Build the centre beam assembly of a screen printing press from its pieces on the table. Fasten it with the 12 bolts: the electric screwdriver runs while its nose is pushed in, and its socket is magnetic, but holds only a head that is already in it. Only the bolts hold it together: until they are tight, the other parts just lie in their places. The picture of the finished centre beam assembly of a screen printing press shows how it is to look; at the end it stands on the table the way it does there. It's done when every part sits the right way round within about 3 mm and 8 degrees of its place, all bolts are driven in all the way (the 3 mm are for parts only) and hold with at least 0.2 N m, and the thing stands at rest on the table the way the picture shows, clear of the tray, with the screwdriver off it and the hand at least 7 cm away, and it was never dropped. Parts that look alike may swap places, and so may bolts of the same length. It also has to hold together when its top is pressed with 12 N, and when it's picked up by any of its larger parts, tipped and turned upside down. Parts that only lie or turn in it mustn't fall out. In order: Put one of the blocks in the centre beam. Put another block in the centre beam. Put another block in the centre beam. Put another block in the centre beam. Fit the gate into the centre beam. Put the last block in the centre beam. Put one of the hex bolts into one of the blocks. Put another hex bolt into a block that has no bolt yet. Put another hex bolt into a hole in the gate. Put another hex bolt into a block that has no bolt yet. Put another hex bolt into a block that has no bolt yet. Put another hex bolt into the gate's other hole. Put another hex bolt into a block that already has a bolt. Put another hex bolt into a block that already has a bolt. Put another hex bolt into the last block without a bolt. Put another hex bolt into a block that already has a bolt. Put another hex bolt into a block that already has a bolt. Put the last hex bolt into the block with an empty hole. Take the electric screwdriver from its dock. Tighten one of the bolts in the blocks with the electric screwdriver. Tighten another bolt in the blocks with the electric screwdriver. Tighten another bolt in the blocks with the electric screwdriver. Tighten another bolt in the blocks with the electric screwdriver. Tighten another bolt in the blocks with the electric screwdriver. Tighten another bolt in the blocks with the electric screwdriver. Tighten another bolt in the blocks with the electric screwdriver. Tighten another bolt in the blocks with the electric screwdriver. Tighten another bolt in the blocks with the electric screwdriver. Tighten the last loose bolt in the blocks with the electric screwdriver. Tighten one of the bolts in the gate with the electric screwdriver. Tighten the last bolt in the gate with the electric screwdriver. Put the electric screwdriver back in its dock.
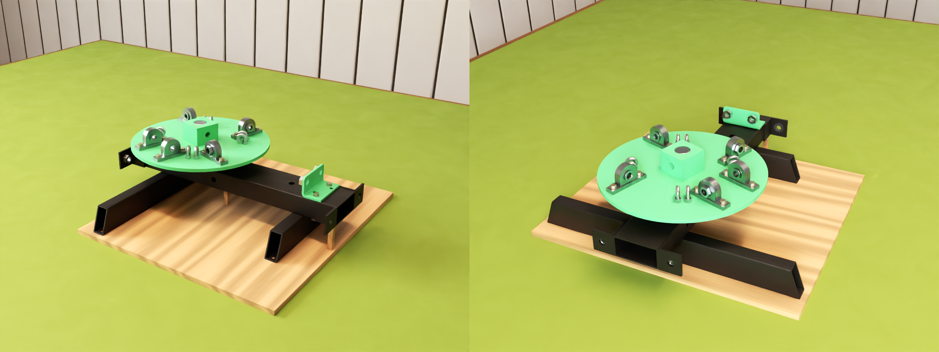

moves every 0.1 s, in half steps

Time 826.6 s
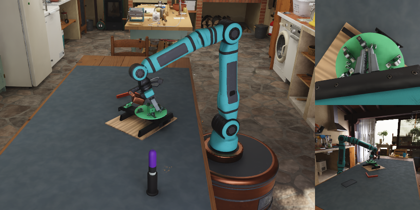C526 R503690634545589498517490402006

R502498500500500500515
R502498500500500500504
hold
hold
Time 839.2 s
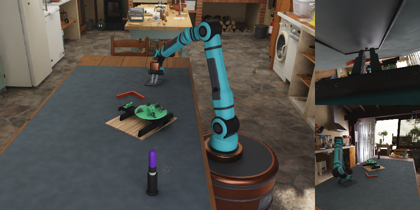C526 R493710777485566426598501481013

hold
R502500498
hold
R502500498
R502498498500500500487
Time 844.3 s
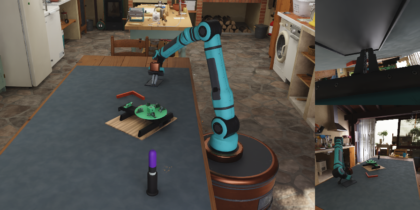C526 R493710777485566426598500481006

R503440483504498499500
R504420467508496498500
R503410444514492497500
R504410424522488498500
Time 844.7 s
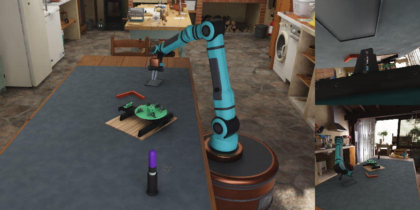C526 R493699773487569428598500483006

R504416410526484497500
R506424398528482498500
R505432388530482498500
R505440383530482499500
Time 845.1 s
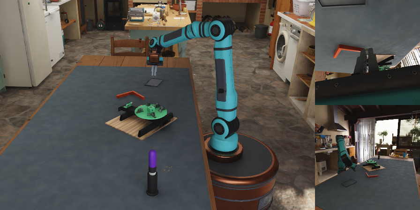C526 R493687757495579439600500492006

R506448377530484500500
R507454375530484500500
R508456374530484501500
R509458372528482502500
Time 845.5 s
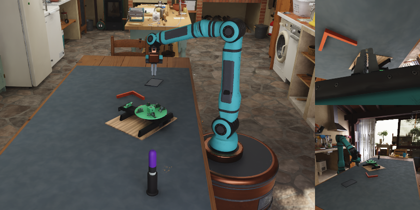C526 R494679737500589454600500502006

R510462370528484502500
R511466370528484503500
R510468370528484504500
R509468370528484504500
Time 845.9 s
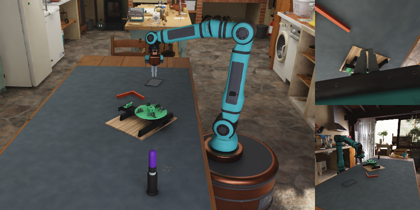C526 R495674716503595469599500511006

R508472368528484505500
R507476368527484506500
R508482368525482506500
R507486367525482507500
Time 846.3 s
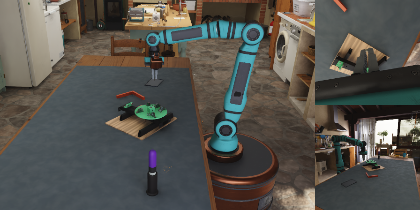C526 R497670695503599486598500520006

R506488369525482507500
R506490368527484508500
R505492367527484509500
R507494367526484510500
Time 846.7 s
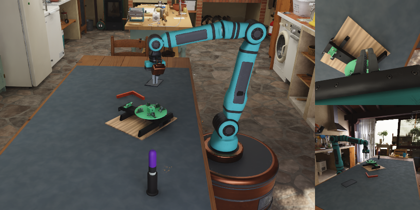C526 R497669673499600502595500530006

R507494368526482510500
R508496368526482511500
R507502369526482511500
R505508371528482511500
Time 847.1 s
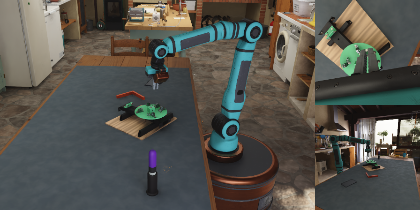C526 R499668652492598517592500539006

R507516370529482512500
R509522368528482515500
R510532369528480516500
R510542375528480516500
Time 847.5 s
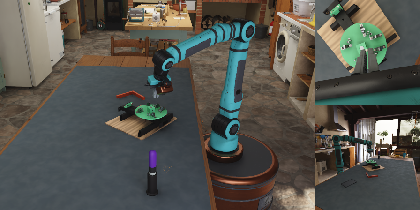C526 R500671631482593532587500548006

R507554392525482516500
R508564412521486512500
R504566441512490507500
R503560466
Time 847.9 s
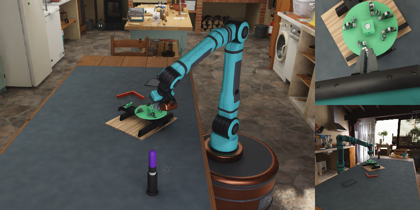C526 R501681615473587542583499556006

R500544486501498503500
R501526496
R502512501
hold
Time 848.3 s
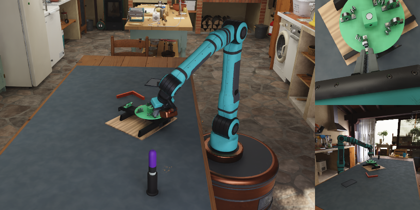C526 R500688613471586542582500557006

hold
R502500501
hold
hold
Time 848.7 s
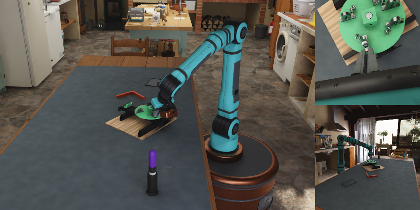C526 R500688613471586542582500557006

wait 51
R501500503
R501502503502498501500
R501504503
R501504503
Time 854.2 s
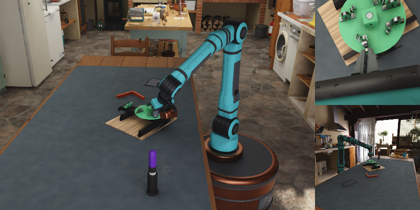C526 R500689613471586542582500557006

R501502503500500500500
R501502503
hold
R502502501
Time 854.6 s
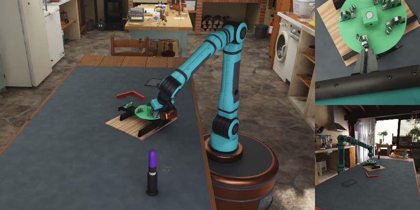C526 R500689613471586542582500557006

hold
hold
R502500501
hold
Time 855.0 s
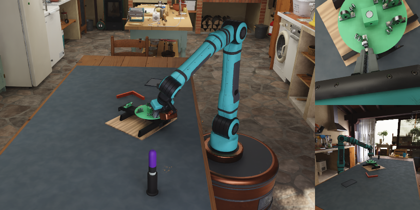C526 R500690613471586542582500557006

hold
hold
hold
hold
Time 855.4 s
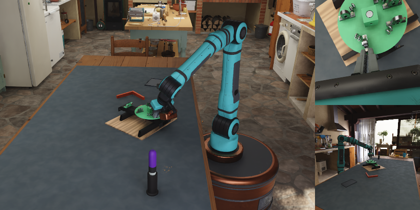C526 R500690613471586542582500557006

hold
hold
hold
hold
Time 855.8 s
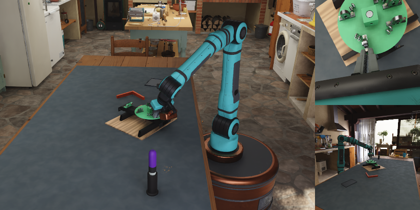C526 R500690613471586542582500557006

hold
hold
hold
hold
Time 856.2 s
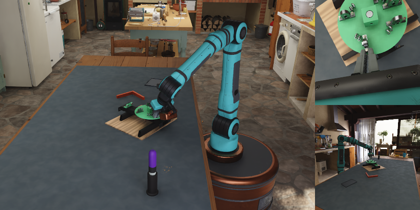C526 R500690613471586542582500557006

hold
R501498503500500500515
R501498503500500500504
hold
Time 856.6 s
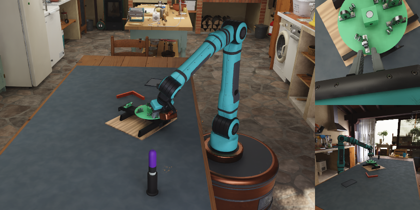C526 R500690613471586542582500557010

hold
hold
hold
hold
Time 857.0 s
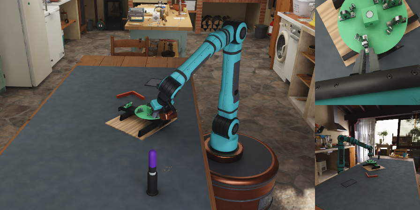C526 R500690613471586542582500557010

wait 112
R503490499
R503472495
R504456481498500499504
R505448455493500495500
